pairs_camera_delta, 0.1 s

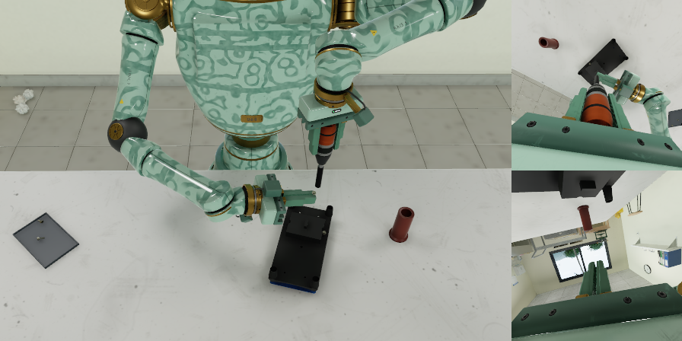R 122 61 1104, 97 -3 25, -20 -71 67, 3. L 137 -51 978, -1 69 73, -94 24 -24, 37. Base. Camera 1772, 1 -69 -72

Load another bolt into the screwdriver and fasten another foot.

R: position x=+2 y=+1 z=+1 rotation rx=-0.2 ry=+0.0 rz=+0.2 grip=-2 | L: position x=+0 y=-1 z=-1 grip=-37
